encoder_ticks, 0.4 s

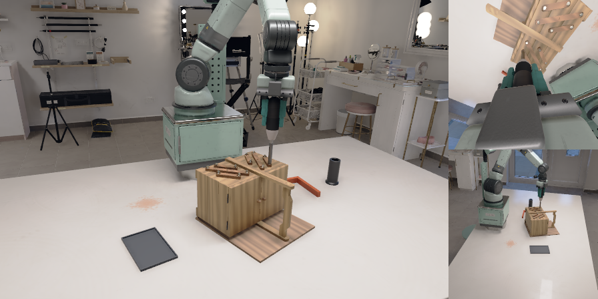R joints -67 29 -63 118 33 53 18, 379 81 297, 0 0 -100, -54 -84 1, 35. Camera 1160 -374 549, -87 35 -35, 37 93 2
1289,2381,1326,3391,2423,2652,2253,35

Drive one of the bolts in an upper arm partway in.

1330,2344,1391,3389,2369,2630,2304,0
